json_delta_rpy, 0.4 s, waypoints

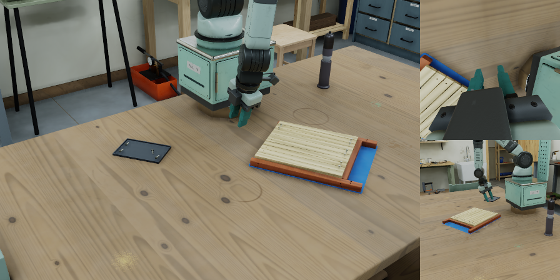R 230 -128 89, -31 4 -95, -95 -4 31, 32. Camera 1258 -960 778, -71 50 -50, 58 82 0

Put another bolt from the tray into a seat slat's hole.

{"arm": {"position": {"x": -60.1, "y": -131.9, "z": -0.8}, "rotation": {"roll": 22.7, "pitch": 6.0, "yaw": 11.0}}}
